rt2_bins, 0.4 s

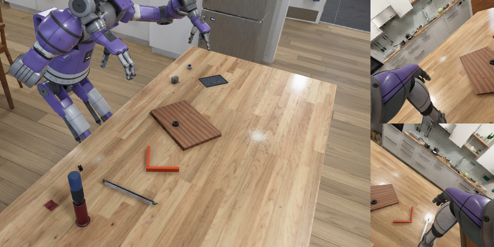R 461 -343 1177, 1 0 -100, 100 1 1, 96, tips 15 -12 123, 21 106 124, 4 106 125, -13 107 122. L 507 289 1037, 0 0 -100, -98 18 0, 68, tips 15 10 123, 16 -104 124, 6 -43 74, -10 -40 66. Base. Camera 1040 -1137 1717, -29 73 -62, 90 42 8

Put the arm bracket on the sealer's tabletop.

0 128 128 128 128 128 128 0 128 128 128 128 128 128 128 128 128 128 128 128 119 145 114 128 128 80 159 127 115 128 127 143 128 128 128 128 128 128 128 128 128 128
